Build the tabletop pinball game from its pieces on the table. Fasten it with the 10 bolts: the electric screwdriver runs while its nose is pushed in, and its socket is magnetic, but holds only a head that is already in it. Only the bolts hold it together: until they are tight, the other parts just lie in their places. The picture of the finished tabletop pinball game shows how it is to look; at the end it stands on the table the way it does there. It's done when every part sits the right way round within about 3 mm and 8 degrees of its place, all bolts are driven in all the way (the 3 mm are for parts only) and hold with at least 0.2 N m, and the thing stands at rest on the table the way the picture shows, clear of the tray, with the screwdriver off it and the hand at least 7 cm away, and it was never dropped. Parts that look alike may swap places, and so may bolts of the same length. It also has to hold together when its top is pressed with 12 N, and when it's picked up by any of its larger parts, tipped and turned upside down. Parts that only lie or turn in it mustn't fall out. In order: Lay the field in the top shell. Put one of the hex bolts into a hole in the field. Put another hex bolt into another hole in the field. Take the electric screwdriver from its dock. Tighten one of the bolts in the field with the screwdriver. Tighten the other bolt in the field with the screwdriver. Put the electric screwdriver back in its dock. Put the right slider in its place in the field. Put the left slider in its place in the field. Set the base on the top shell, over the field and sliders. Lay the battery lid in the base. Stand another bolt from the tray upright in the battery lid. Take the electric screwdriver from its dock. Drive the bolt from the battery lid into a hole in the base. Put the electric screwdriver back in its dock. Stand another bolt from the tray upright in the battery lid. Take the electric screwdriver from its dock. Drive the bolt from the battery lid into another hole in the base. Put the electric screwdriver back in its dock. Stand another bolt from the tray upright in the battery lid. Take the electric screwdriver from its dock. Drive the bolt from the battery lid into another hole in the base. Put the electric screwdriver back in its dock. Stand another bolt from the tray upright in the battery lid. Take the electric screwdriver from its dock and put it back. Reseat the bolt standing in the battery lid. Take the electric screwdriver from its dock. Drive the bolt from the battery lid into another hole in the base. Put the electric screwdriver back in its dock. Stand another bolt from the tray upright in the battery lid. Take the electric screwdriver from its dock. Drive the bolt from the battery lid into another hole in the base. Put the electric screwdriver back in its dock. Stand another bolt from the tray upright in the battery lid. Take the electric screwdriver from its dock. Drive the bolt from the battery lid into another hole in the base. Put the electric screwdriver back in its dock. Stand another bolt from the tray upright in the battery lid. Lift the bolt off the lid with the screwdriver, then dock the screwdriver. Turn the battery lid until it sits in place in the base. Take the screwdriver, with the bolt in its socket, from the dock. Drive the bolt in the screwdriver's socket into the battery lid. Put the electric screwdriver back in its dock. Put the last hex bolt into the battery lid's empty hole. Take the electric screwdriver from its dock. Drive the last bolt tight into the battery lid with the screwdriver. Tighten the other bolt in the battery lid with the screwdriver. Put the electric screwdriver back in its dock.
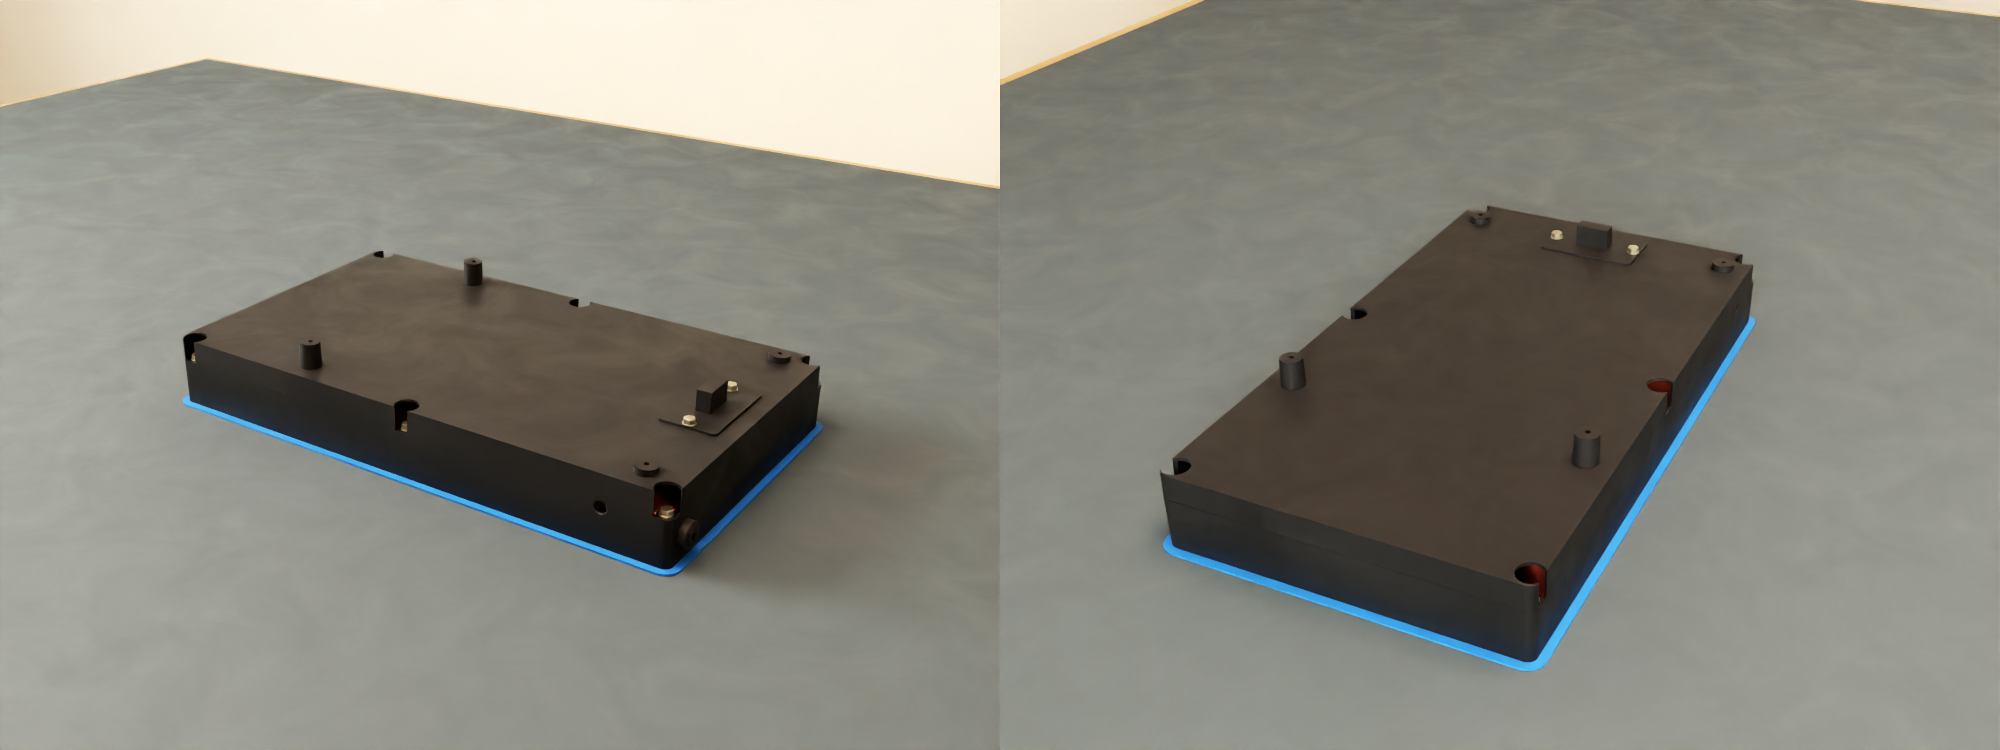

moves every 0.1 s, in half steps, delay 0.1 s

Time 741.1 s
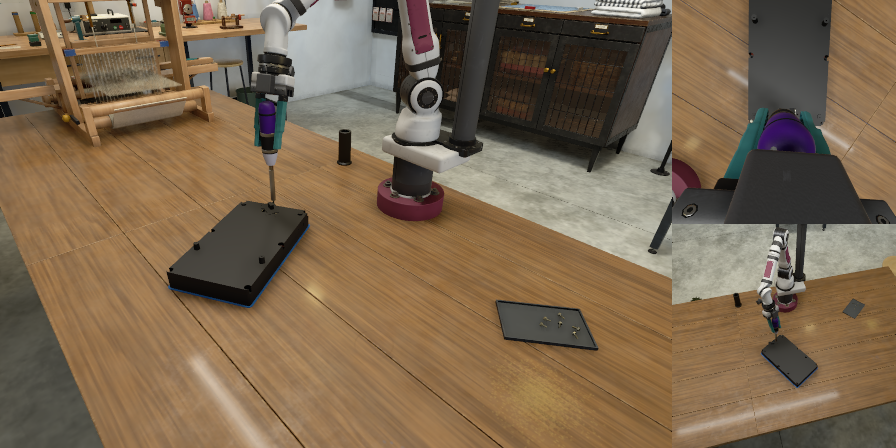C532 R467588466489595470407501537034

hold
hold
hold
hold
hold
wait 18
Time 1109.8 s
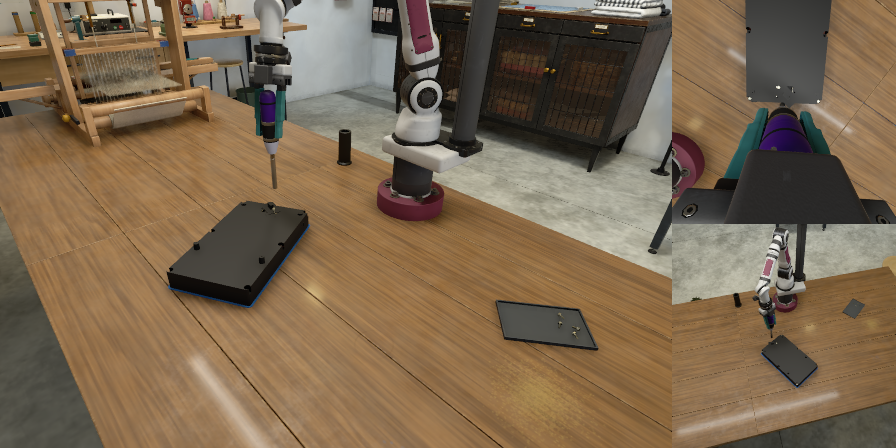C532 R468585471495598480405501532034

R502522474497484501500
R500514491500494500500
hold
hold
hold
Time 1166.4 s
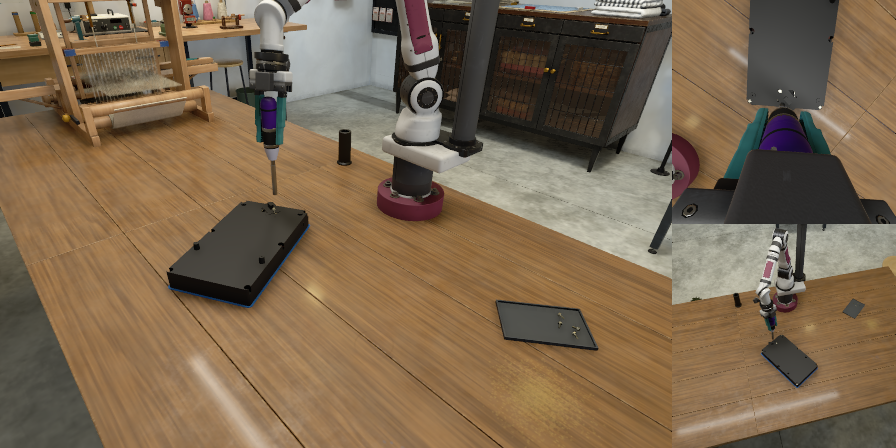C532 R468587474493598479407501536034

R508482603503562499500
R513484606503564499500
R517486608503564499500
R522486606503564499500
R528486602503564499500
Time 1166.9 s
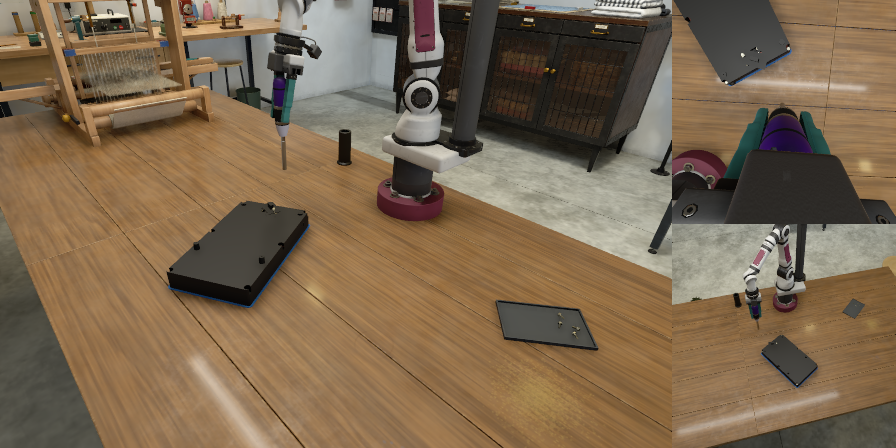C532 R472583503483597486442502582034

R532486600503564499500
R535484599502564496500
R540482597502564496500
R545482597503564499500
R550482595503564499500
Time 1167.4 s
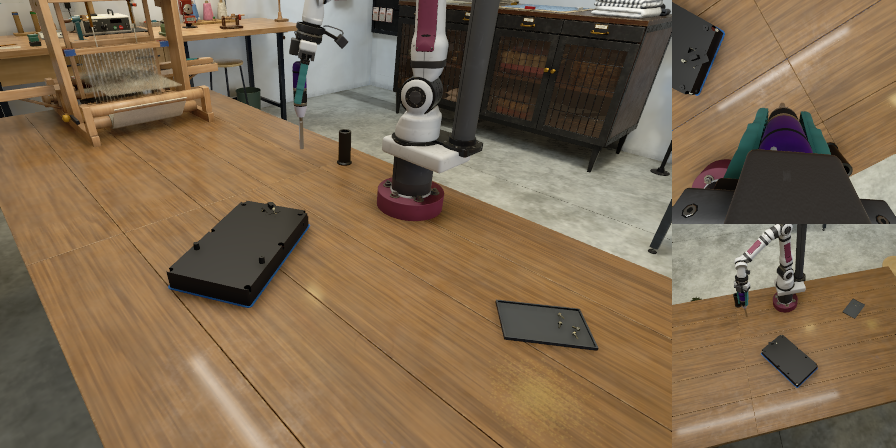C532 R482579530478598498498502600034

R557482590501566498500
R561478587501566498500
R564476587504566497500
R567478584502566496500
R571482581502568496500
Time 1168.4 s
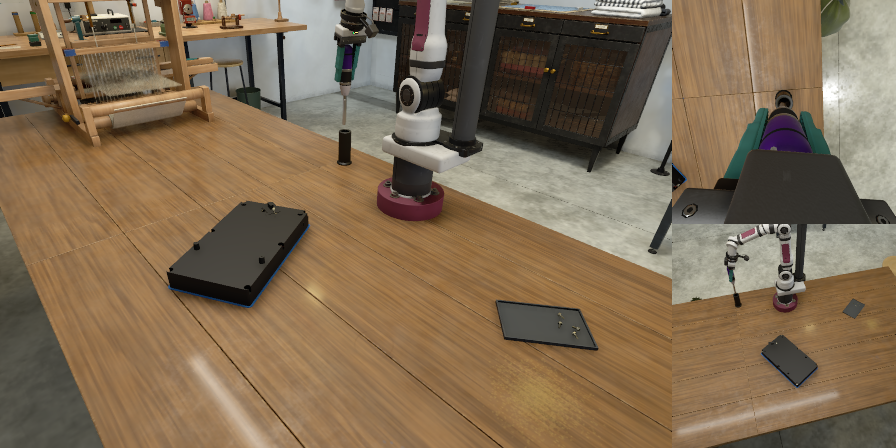C532 R513577568488598518586501550034

R499572502
R497572501
R499566497
R501556498
R500544500
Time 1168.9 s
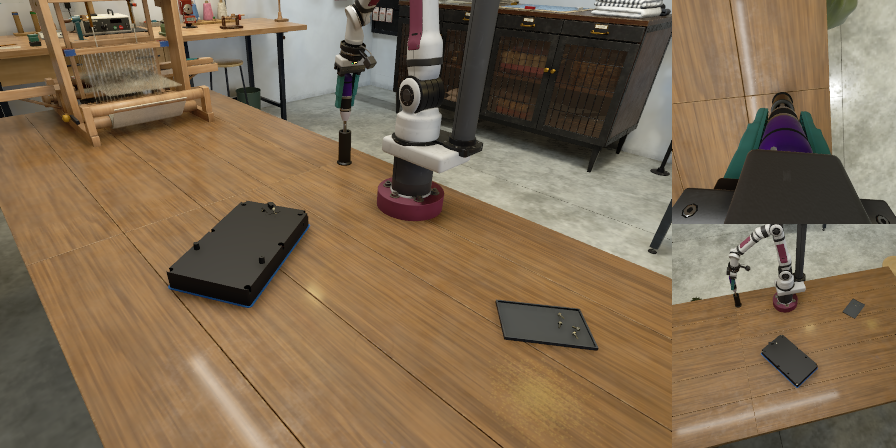C532 R513596568488598518587501549034

R500528500
hold
hold
R500498500
hold
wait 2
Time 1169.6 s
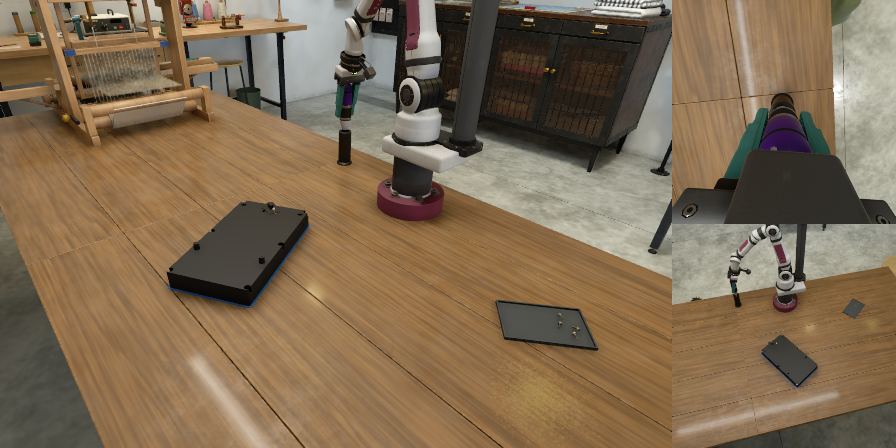C532 R513601568488598518587501549034

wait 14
R500502500
R498512499
R498518499
R499516497
R499510497
R498504499
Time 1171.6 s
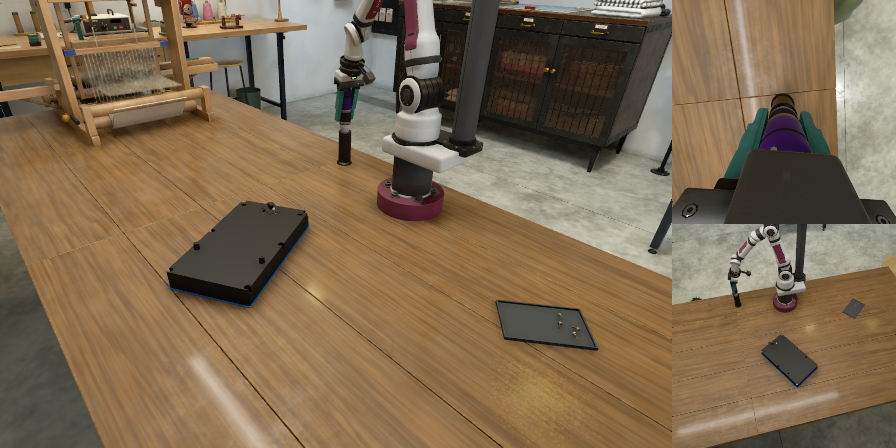C532 R513605568488598518587501549034

hold
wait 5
R498504499500500500518
hold
hold
hold
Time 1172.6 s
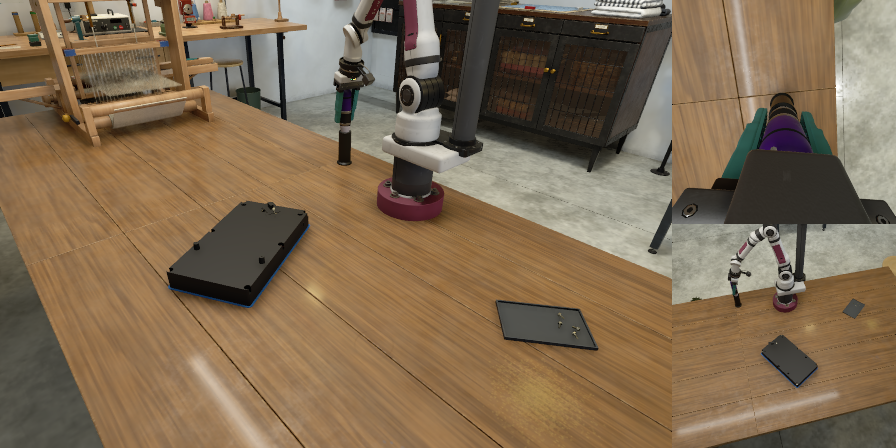C532 R513605568489598518587500549044

hold
hold
hold
hold
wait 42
R502492496
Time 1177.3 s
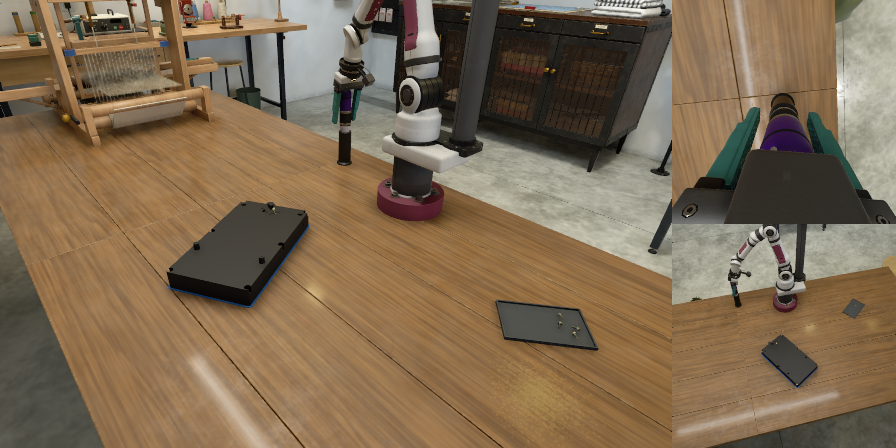C532 R513605568489598518587501549052

R506480488
R514462473
R523448460
R524446449497492496500
R518452442497482489464
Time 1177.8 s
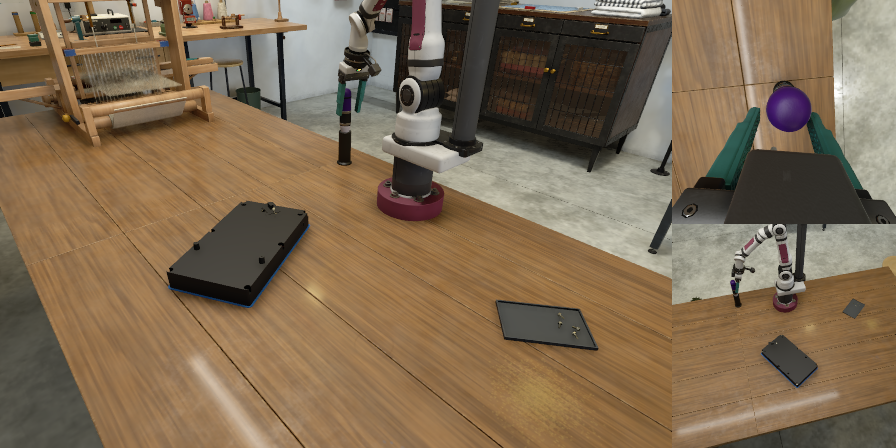C532 R517596561489598518587501550052

R504468439497468480500
R486488444494454472500
R474502446495446466500
R467508445496442464500
R466512440497442467500
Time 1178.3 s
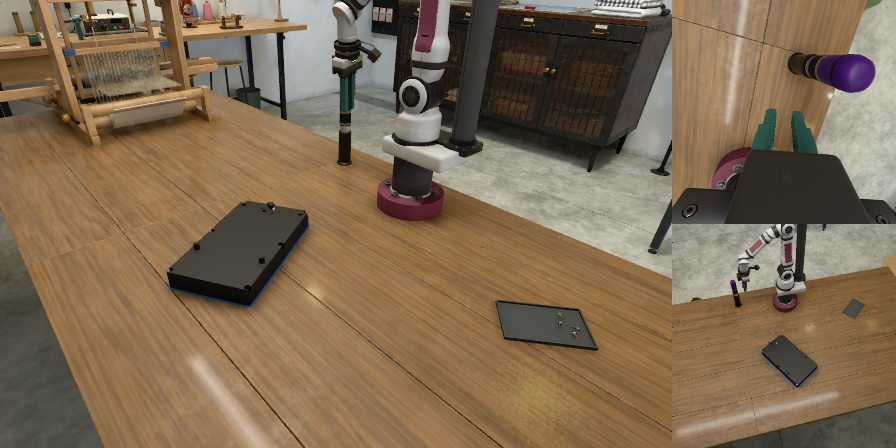C532 R514591546506599515560484579016

R465512437499444468500
R466514435501444467500
R467516433503444468500
R466516431505444469500
R462516433507444470500
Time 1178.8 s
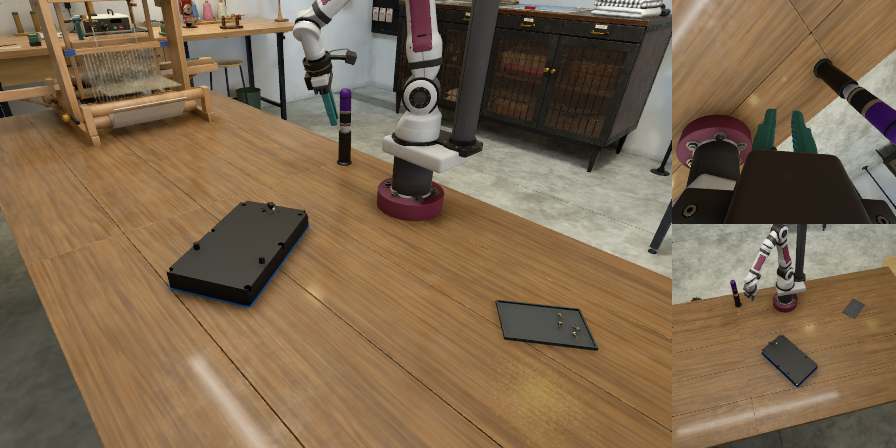C532 R504594529527593527505471596016

R461518431507444470500
R463518427508444471500
R466520426511444470500
R467522429513444471500
R468524432514442473500
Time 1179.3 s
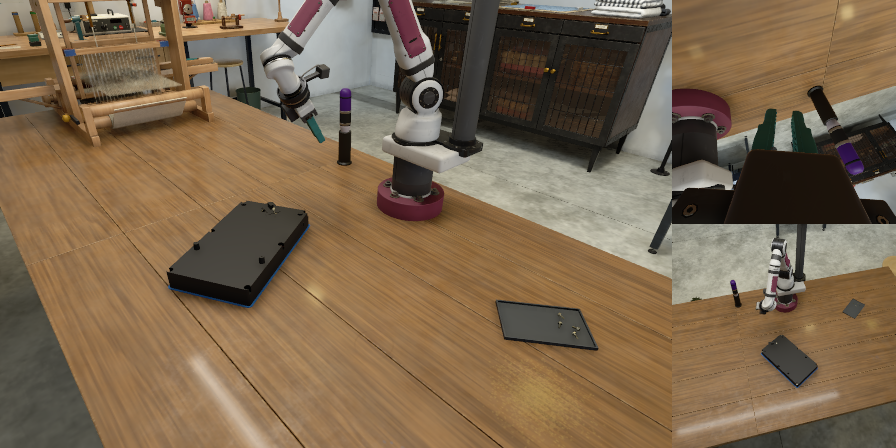C532 R494598510532579553448468579016

R467526433515442474500
R467528433517444475500
R466528435519444476500
R463526436523444478500
R461524435523444478500
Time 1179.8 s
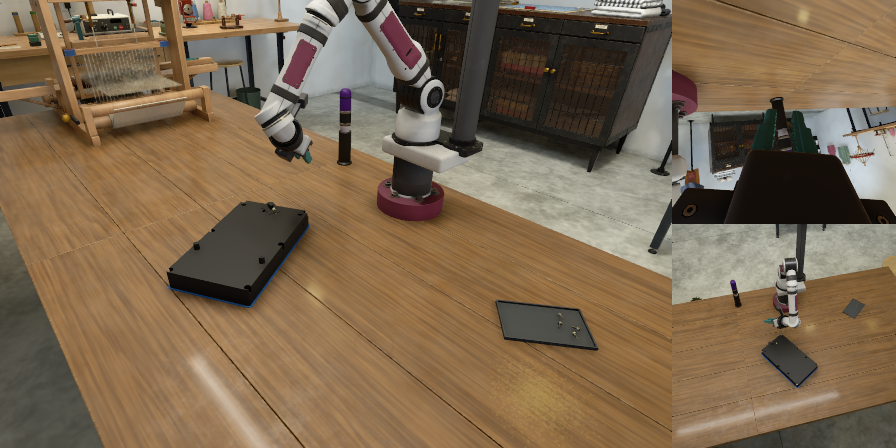C532 R484605492514560579410475535016

R460524434524442479500
R460526434525442481500
R457528435526442484500
R451528439526444484500
R458532451522454489500
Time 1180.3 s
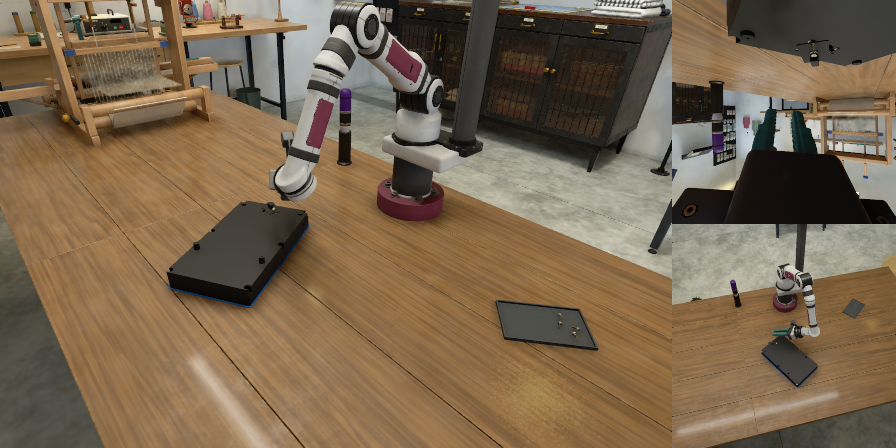C532 R473611474478539589402492480016

R472538468515466492500
R484540483509480496500
R494536495
R500524500
R500512500
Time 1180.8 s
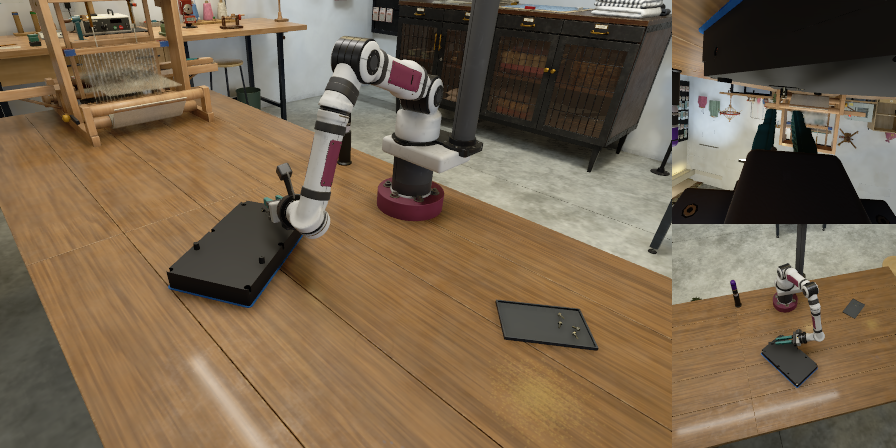C532 R467621468462531587408500460016

hold
R500500500
hold
hold
R500500500500498500500
hold
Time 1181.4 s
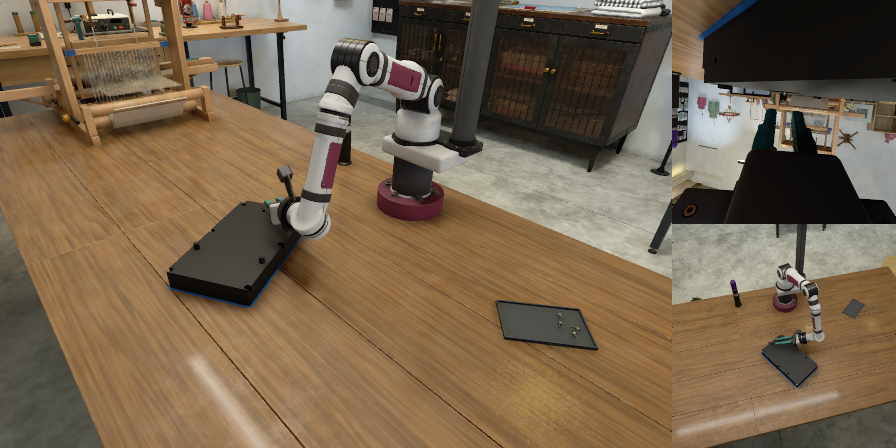C532 R467621468462532587409500460016

hold
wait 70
R500502500500500500497
R502506501500500500507
R504510502
R504510502
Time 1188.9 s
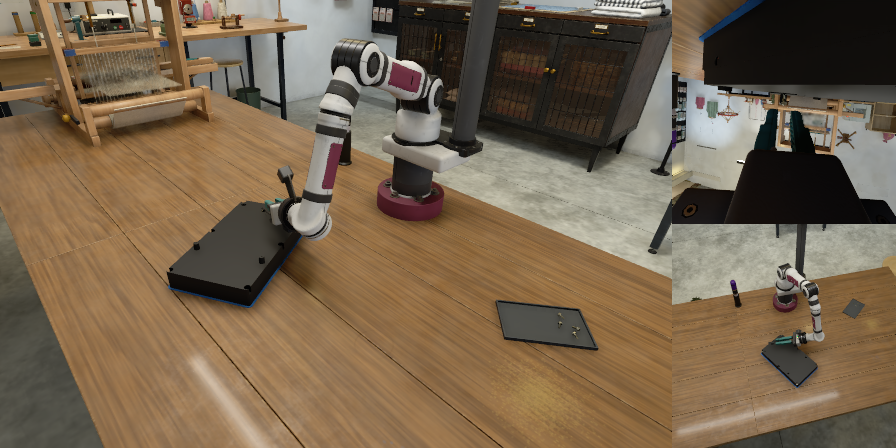C532 R467622468461532586409500459013

R502508501
R500508500
R500506500
hold
hold
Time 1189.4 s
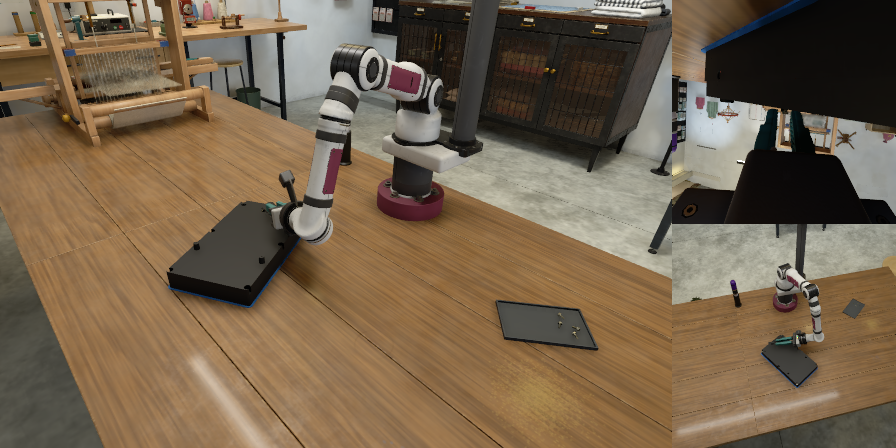C532 R468624468461532586409500459013

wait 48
R500500500500500500487
hold
hold
hold
hold
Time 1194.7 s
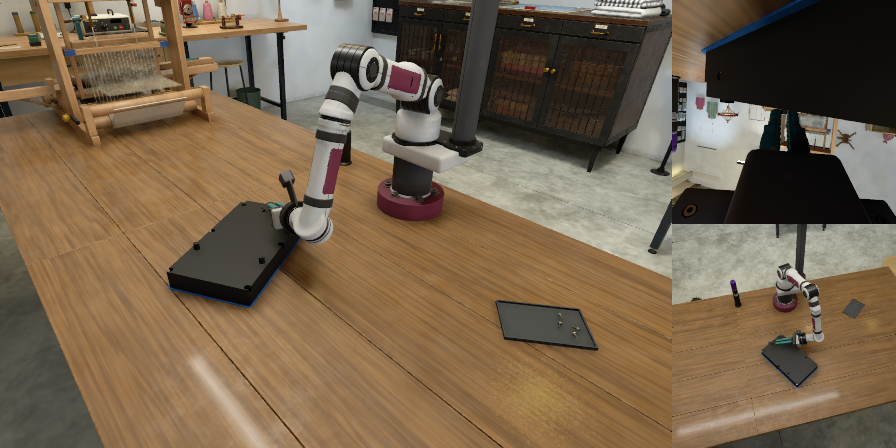C532 R468624468461532586409500459006

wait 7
R497494501
R496490503
R496486503
R497484501
hold
hold
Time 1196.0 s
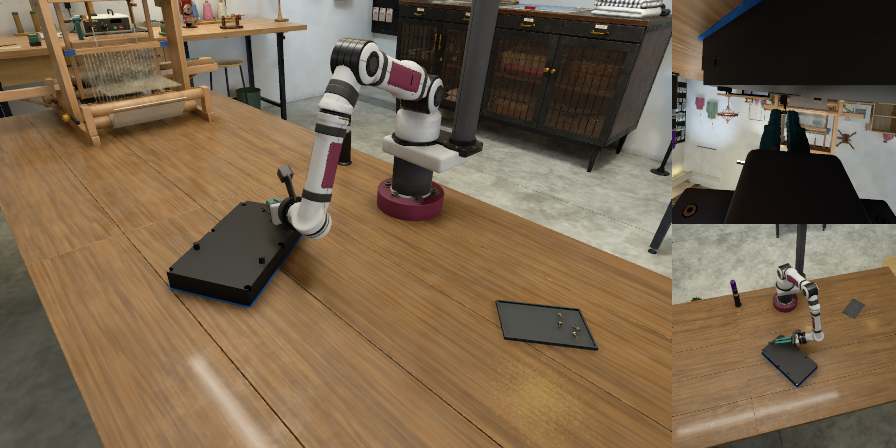C532 R467621468461532586409500459006

hold
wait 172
R502506501
R502514501
R503514499
R503510499
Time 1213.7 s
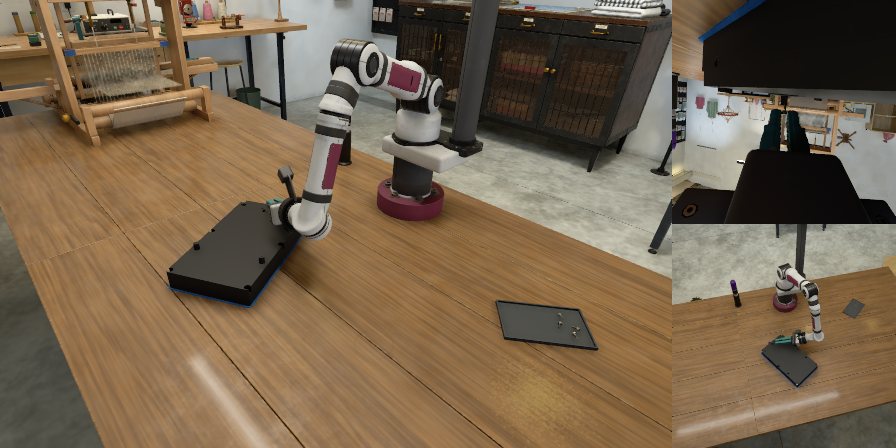C532 R467623468461532586409500459006

R500506500
R500506500
hold
hold
R501502498
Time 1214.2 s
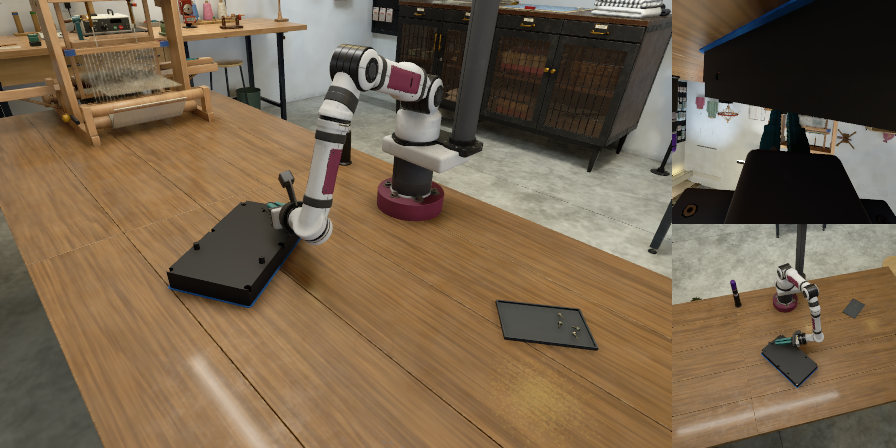C532 R468624468461531586409500459006

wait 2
R500502500
R499502502
hold
R498502499
hold
R500502500
R502504501
hold
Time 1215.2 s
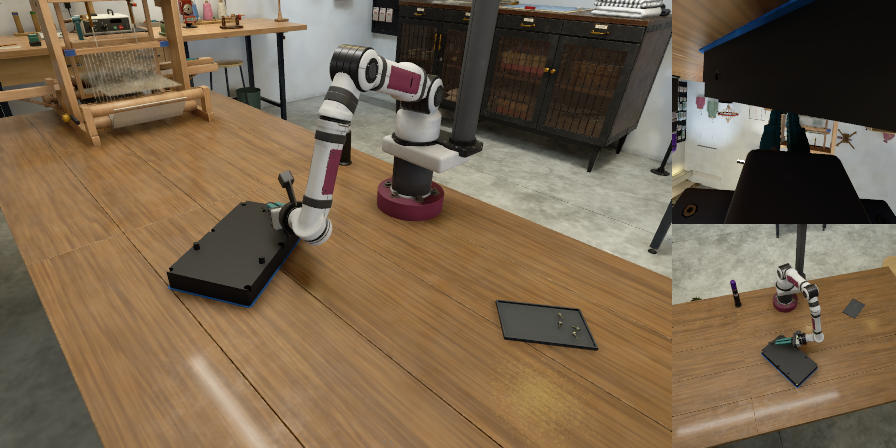C532 R467624468461531586409500459006

hold
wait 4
R500502500
R500496500
R497490501
R497486501
